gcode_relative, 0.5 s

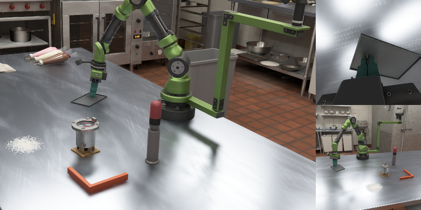R 212 -335 18, 15 -9 -99, 49 87 -1, 6. Camera 1037 1230 657, -57 -74 -36, -81 59 6

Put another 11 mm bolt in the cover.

G91 G1 X14.9 Y11.7 Z24.2 A0.4 B0.6 C12.9 S0.2
